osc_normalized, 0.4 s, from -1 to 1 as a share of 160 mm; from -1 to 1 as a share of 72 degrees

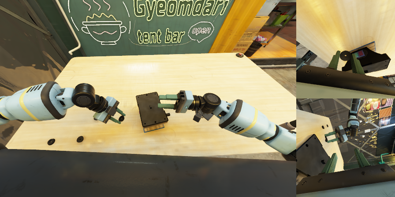R 430 -45 214, 0 100 0, -1 0 100, 54. L 398 155 102, 0 -45 -89, 89 -40 20, 34. Base. Camera 174 3 574, 60 2 -80, 4 -100 0

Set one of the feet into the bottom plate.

[0.000, 0.000, 0.000, 0.000, 0.000, 0.000, 0.01, 0.030, -0.107, 0.139, -0.162, 0.304, 0.458, 0.43, 0.000, 0.000, 0.000]
